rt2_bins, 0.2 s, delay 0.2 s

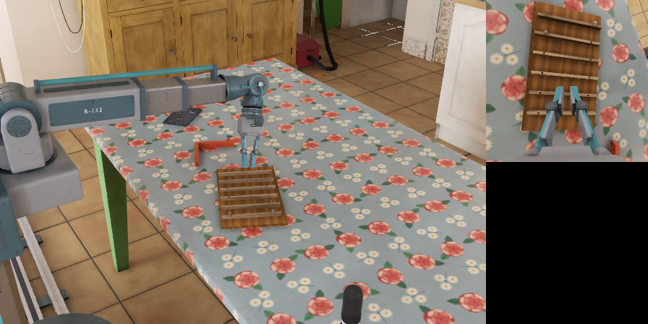R 634 -138 76, -32 -37 -87, -92 33 20, 11. Base. Camera -124 -1386 914, 44 75 -50, 86 -52 -2

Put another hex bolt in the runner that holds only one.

0 129 163 129 148 135 141 225 128 128 128
